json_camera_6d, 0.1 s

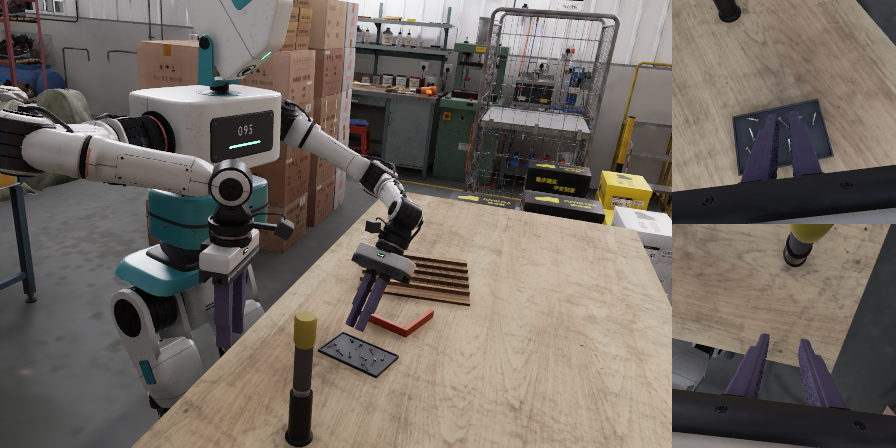R -176 180 924, -7 94 35, -23 32 -92, 38. L 43 211 1184, -42 90 -14, -77 -28 57, 14. Base. Camera 678, 7 -94 -35
{"right": {"position": [-0.176, 0.180, 0.924], "rotation": [0.970, 0.149, -0.194, -0.233, 0.321, -0.918], "gripper": 0.038}, "left": {"position": [0.043, 0.211, 1.184], "rotation": [-0.473, -0.346, -0.810, -0.774, -0.276, 0.569], "gripper": 0.014}, "base": [0.000, 0.000, 0.000]}

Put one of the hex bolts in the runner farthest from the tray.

{"right": {"position": [-0.176, 0.180, 0.924], "rotation": [0.970, 0.150, -0.193, -0.232, 0.320, -0.918], "gripper": 0.038}, "left": {"position": [0.049, 0.212, 1.193], "rotation": [-0.416, -0.470, -0.778, -0.768, -0.276, 0.577], "gripper": 0.014}, "base": [0.000, 0.000, 0.000]}
